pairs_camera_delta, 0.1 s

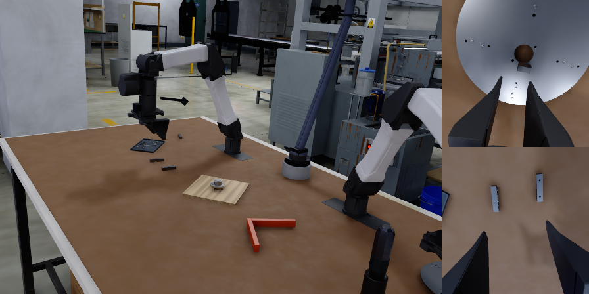R -217 -47 1416, -7 95 32, 55 30 -78, 75. L 505 263 851, -6 93 37, 39 36 -85, 33. Camera 531, 6 -95 -31

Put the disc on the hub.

L: position x=+4 y=+16 z=+5 rotation rx=-1.5 ry=-0.2 rz=+0.5 grip=-6
